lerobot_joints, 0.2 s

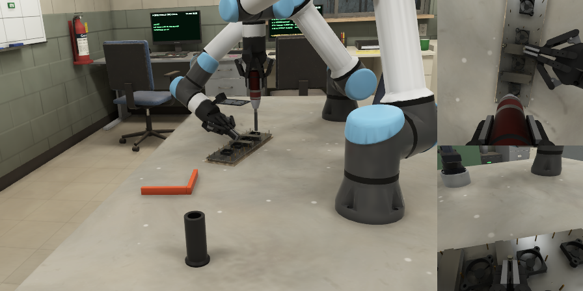R joints 16 38 92 80 51 27, 440 -10 50, -75 43 -50, 50 87 0, 2. L joints 45 14 95 109 90 -55, 370 -81 211, 0 -1 -100, 98 -18 0, 36. Camera 209 1367 463, 19 -93 -31, -98 -18 -5
{"right_j1.pos": 16.4, "right_j2.pos": 38.0, "right_j3.pos": 92.2, "right_j4.pos": 79.9, "right_j5.pos": 51.1, "right_j6.pos": 27.5, "right_grip.pos": 2, "left_j1.pos": 45.0, "left_j2.pos": 13.6, "left_j3.pos": 95.1, "left_j4.pos": 109.2, "left_j5.pos": 89.9, "left_j6.pos": -55.0, "left_grip.pos": 42}

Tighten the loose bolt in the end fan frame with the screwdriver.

{"right_j1.pos": 16.4, "right_j2.pos": 38.0, "right_j3.pos": 92.4, "right_j4.pos": 80.4, "right_j5.pos": 51.2, "right_j6.pos": 27.6, "right_grip.pos": 1, "left_j1.pos": 45.0, "left_j2.pos": 13.8, "left_j3.pos": 95.3, "left_j4.pos": 109.5, "left_j5.pos": 89.9, "left_j6.pos": -55.1, "left_grip.pos": 31}
